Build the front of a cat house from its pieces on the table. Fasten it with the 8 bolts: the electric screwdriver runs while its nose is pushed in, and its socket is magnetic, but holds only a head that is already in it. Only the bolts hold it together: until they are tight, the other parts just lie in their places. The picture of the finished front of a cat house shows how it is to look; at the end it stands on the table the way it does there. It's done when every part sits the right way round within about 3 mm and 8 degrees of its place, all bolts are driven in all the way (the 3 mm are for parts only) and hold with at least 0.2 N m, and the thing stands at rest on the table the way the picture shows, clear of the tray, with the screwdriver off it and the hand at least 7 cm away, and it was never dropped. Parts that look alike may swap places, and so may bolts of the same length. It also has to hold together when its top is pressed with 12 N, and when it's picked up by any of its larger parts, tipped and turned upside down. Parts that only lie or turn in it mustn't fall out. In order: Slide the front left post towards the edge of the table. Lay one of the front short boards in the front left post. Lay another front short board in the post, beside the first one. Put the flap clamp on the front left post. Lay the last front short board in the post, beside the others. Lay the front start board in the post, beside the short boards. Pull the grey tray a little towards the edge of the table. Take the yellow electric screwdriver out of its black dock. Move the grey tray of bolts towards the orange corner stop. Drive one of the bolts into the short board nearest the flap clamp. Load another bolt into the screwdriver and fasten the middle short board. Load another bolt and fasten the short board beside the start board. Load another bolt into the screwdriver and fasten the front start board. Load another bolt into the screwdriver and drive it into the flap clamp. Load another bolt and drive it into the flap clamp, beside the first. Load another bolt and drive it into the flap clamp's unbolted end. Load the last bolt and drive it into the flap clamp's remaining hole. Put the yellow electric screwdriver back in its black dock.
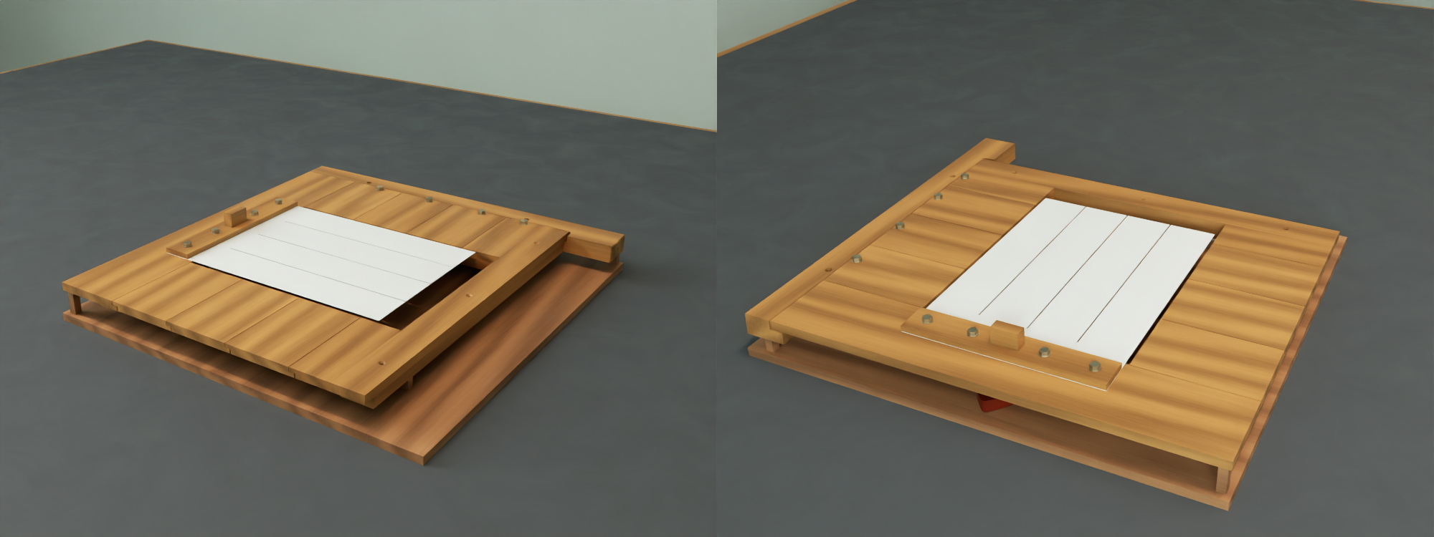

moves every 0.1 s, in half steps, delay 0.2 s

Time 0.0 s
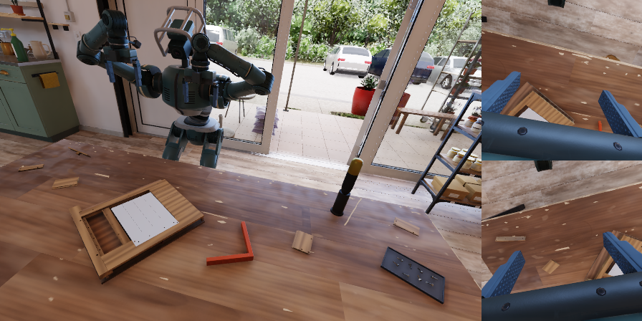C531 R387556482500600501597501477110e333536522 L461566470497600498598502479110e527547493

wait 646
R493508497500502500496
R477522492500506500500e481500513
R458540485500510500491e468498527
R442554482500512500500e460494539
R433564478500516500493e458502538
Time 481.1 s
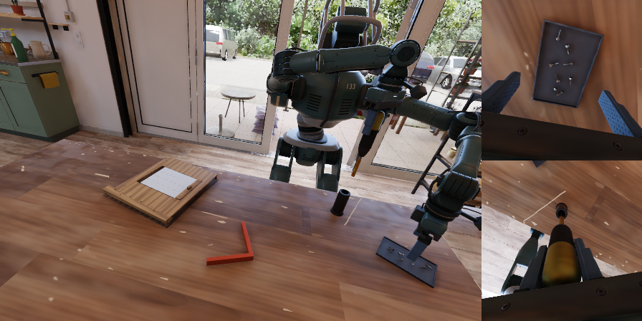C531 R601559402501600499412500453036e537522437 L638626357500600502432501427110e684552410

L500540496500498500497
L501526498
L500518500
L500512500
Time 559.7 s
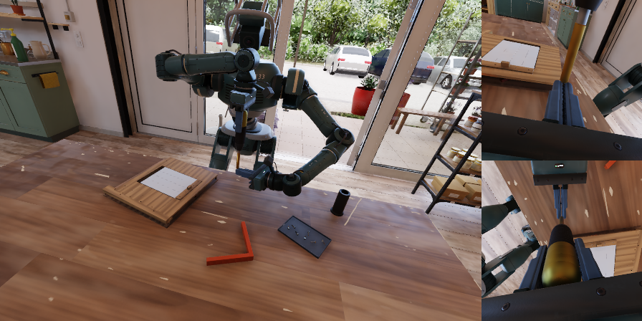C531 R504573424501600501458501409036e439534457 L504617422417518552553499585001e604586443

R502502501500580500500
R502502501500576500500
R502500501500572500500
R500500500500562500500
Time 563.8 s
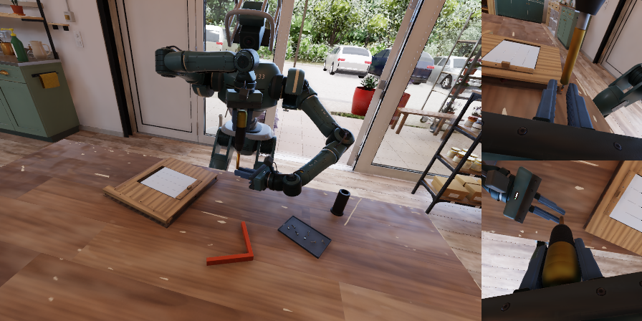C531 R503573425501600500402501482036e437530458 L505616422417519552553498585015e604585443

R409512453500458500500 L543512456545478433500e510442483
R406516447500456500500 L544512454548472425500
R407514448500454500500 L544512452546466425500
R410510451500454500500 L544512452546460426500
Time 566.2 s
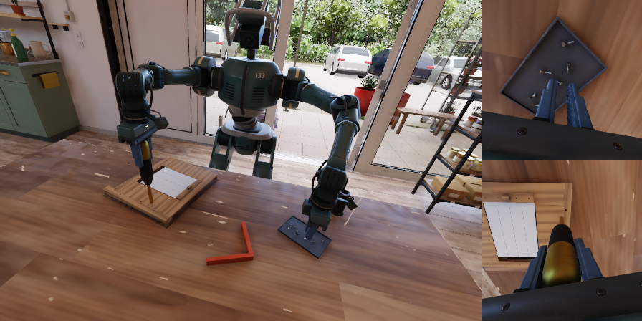C531 R434589388501600501478501403036e420544461 L564634370495600504480503402015e592552431

hold
hold
L499500502
hold
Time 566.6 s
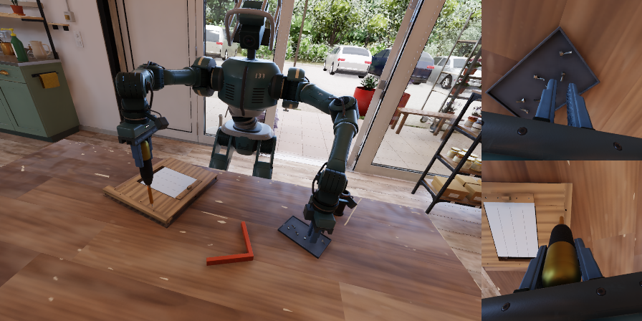C531 R434589387501600501478501403036e420544461 L565635368499600501492501400015e591552430

hold
hold
hold
hold
hold
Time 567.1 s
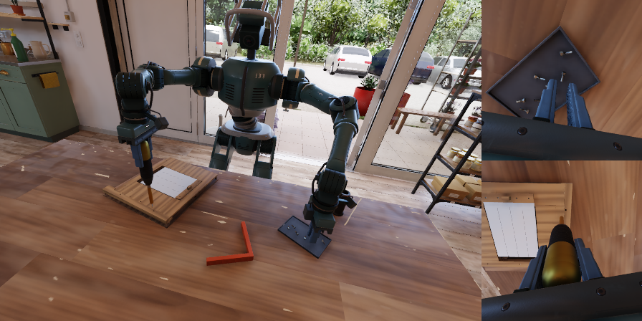C531 R434589387501600501478501403036e420544461 L565635368499600501491501400015e591552430

hold
hold
hold
hold
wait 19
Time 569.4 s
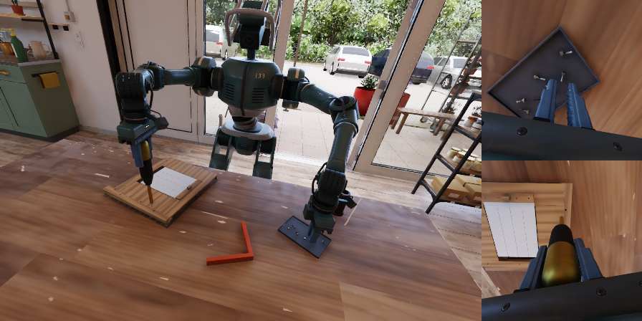C531 R434589387501600501478501403036e420544461 L565635368499600501491501400015e591552430

hold
hold
hold
hold
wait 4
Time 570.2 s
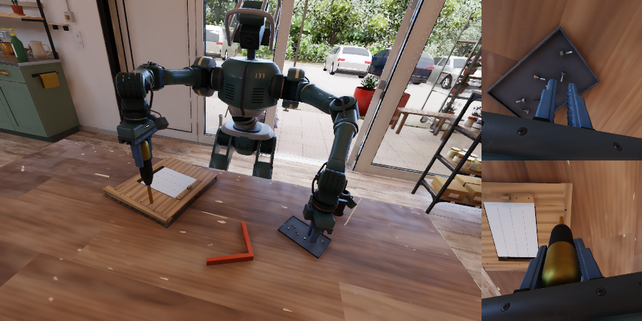C531 R434589387501600501478501403036e420544461 L565635368499600501491501400015e591552430

hold
hold
hold
hold
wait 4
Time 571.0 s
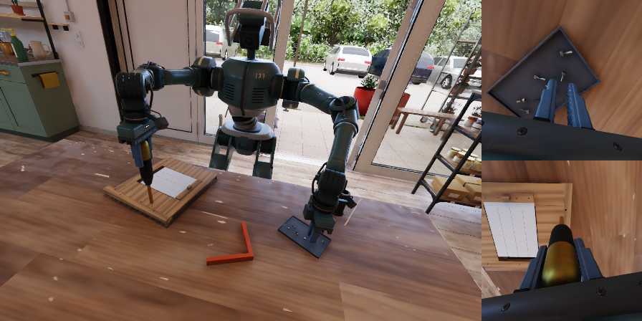C531 R434589387501600501478501403036e420544461 L565635368499600501491501400015e591552430

hold
hold
hold
hold
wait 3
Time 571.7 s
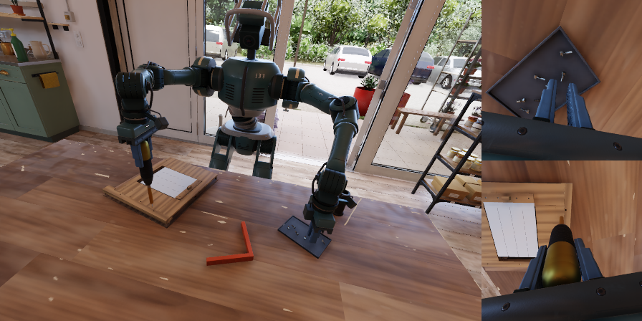C531 R434589387501600501478501403036e420544461 L565635368499600501491501400015e591552430

hold
hold
hold
hold
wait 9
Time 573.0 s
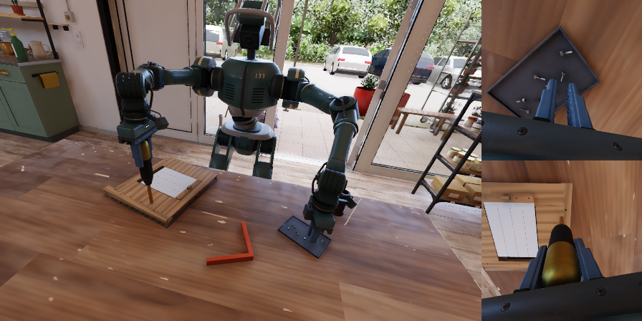C531 R434589387501600501478501403036e420544461 L565635368499600501491501400015e591552430

hold
hold
hold
hold
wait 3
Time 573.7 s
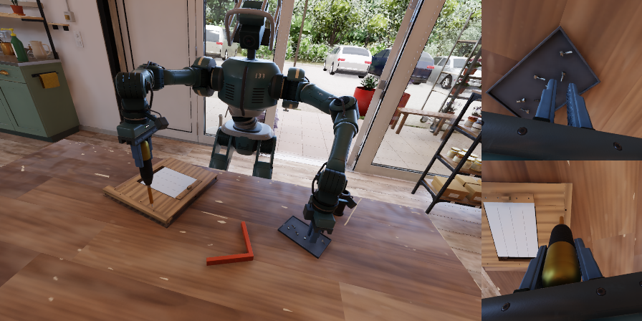C531 R434589387501600501478501403036e420544461 L565635368499600501491501400015e591552430

hold
hold
hold
hold
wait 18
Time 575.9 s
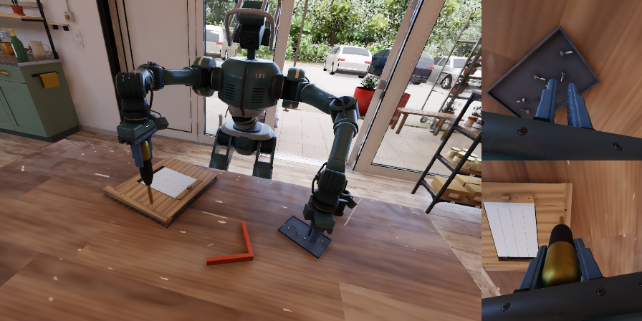C531 R434589387501600501478501403036e420544461 L565635368499600501491501400015e591552430

hold
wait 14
L500500500500500500494
L500506500
R499498497 L502516501499502502500
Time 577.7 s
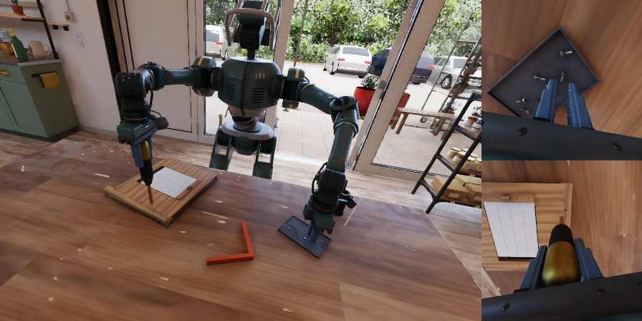C531 R434589387501600501478501403036e420544461 L565635368499600501491501400015e591552430

L502520501
R500502500 L502518501
L500510500
R499504502
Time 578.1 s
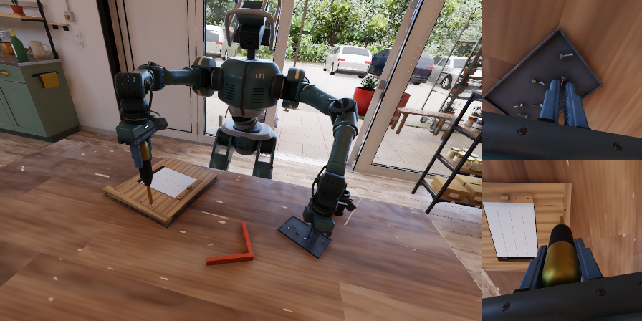C531 R434589387501600501478501403036e421544461 L565638368498600501491501400008e591554430

R500504500 L500500500500500500503
R500504500 L500500500502500501503
L500500500502500501497
hold
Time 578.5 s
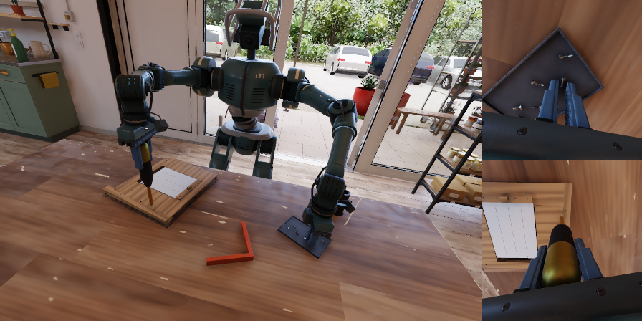C531 R434591387501600501478501403036e420545461 L565639368498600501491501400011e591555430

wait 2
L502500501
L506500501
L506502501
L504504500
R500498500
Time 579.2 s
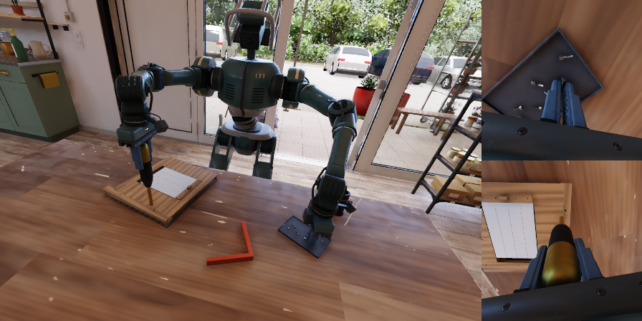C531 R434591387501600501478501403036e421545461 L566639368498600502491502400005e591555430

L503502499498500499495
hold
hold
hold
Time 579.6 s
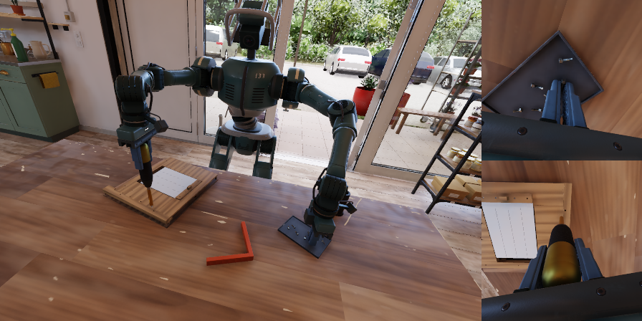C531 R434591387501600501478501403036e421545461 L566639368498600502491501400004e591555430

L500502500
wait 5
Le516536508
hold
hold
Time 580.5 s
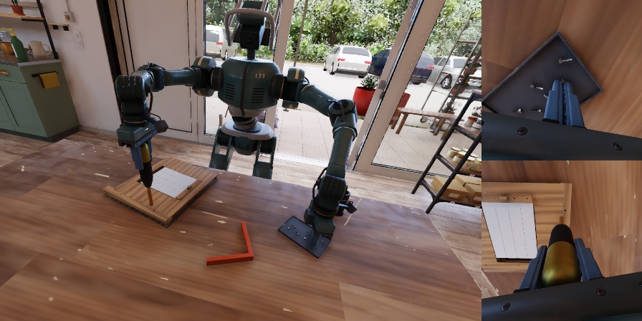C531 R434591387501600501478501403036e421545461 L566639368498600501491501400001e591555430

hold
hold
hold
L502500501
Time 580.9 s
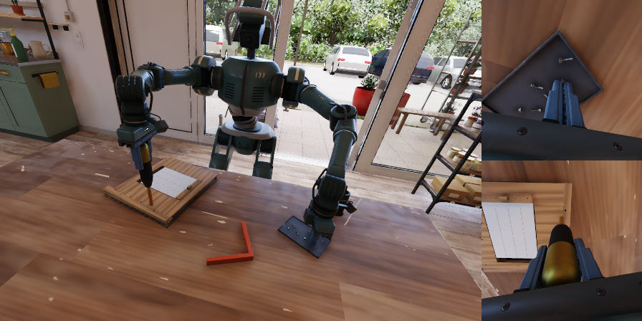C531 R434591387501600501478501403036e420545461 L566639368498600501491501400001e593559431

R502502501 L502486501502502501500
R503510499 L498466504501508503500
R502512501 L480458519504534511500
R500510500 L463462536507564519500
L452472546507582523500
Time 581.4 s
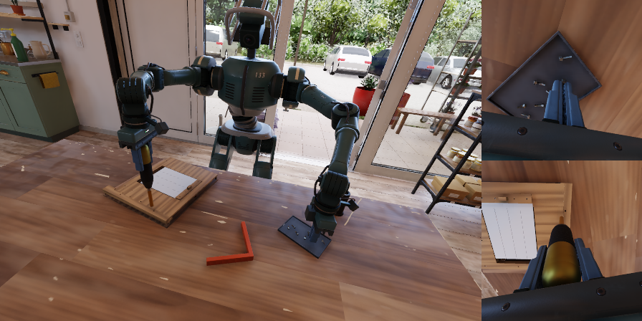C531 R434592387500600501478501403036e420545461 L566635369497600502486501401001e594558432

R498510499 L445474547504588529500
R500510500 L445476552500592533500
L448476551496590536500
R500510500 L448478549493588539500
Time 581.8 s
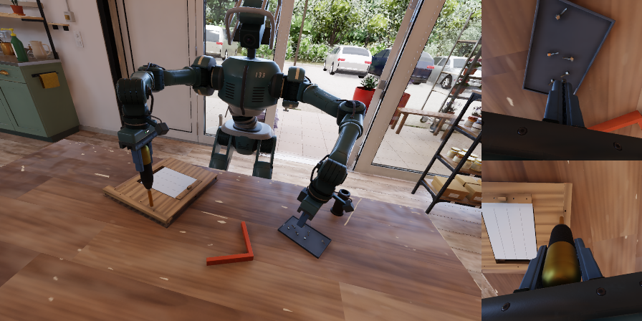C531 R434593387500600501478501403036e420545461 L557629378483598512433497426001e600556434

L447480546491584542500
L448486544488582545500
R499510497 L452488541483578545500
L452490541480574548500
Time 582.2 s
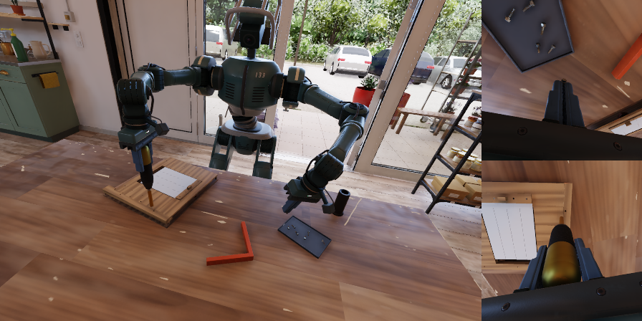C531 R434593387500600501478501402036e420545461 L547625387466591522407470480001e604559436

L453490544477570549500
R500510500 L451492548475566553500
L453492549472564555500e510528511
R500510500 L454492547467562557500
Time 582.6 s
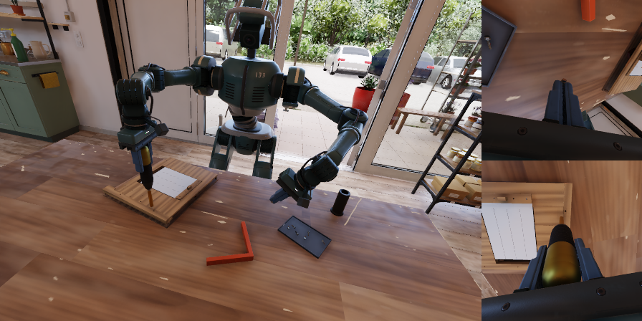C531 R434593387501600501478502403036e421546461 L537624394450581531426442533001e606564438

R500510500 L455490545464558558500
L454490542463554560500
R500510500 L452492541460550563500
L453490540457546564500
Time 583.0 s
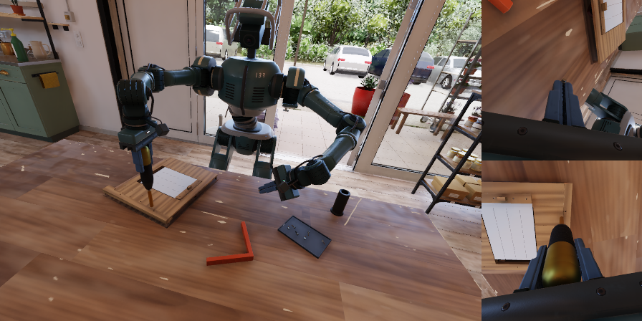C531 R434593387500600501478501402036e420546461 L527622403435566538476434572001e608571441

L455490543455542563500
L455488543452538566500
L455490541451534567500
L453488540449528567500
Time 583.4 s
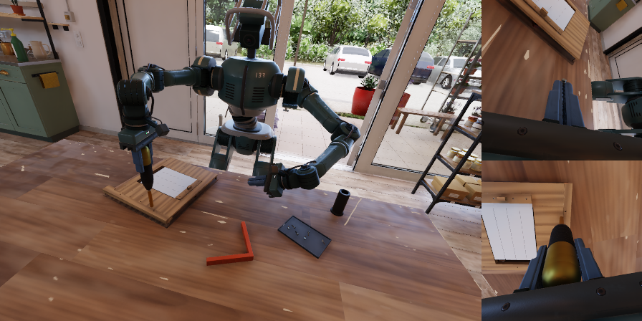C531 R434593387500600501478501402036e420546461 L516620411423547544527462588001e607580444

R501510498 L455488539450522565500
L465488532457516555500
R499510497 L476492522467512542500
R498512499 L486496511482506525500
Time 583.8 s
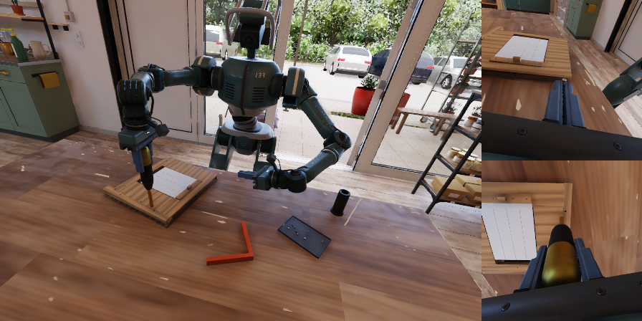C531 R434594387500600501478501403036e420546461 L506616419415525546550513585001e605591448

R500512500498500499500
hold
L500502500500500500500
hold
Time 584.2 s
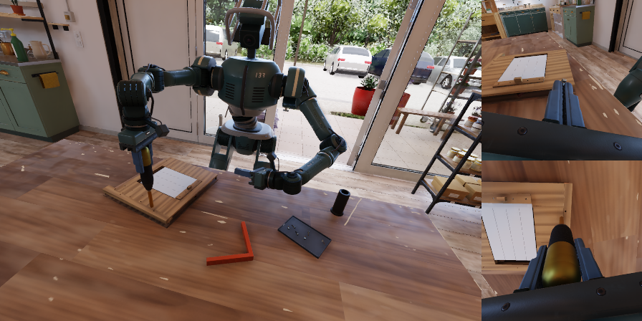C531 R434594387500600501478501402036e420546461 L503615421413517547550530581001e603596450

R498508499
R500508500
R500510500
hold
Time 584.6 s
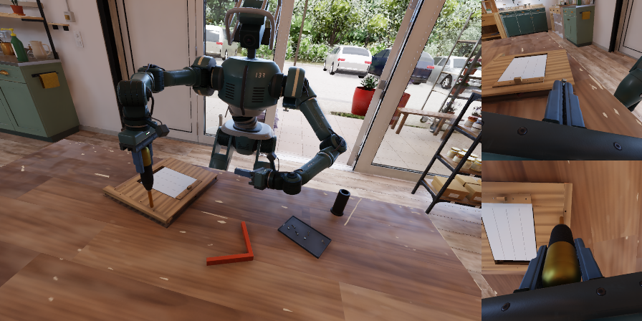C531 R434594387500600501478501402036e420546461 L503615422413517547550530581001e603596450

hold
hold
hold
hold
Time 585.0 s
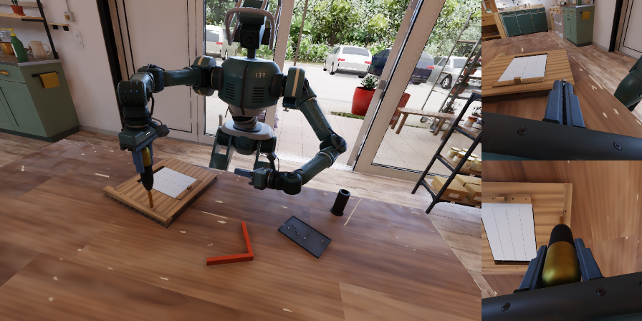C531 R434594387500600501478501402036e420546461 L503615422413517547550530581001e603596450

hold
hold
hold
R500502500
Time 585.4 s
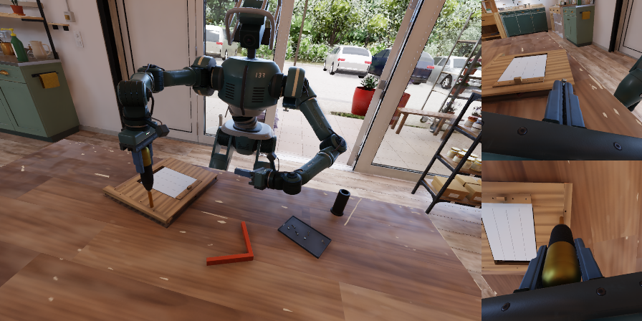C531 R434594387500600501478501402036e420546461 L503615422413517547550530581001e603596450

R500496500
R499496502500498500500
R500498500500494500500
hold
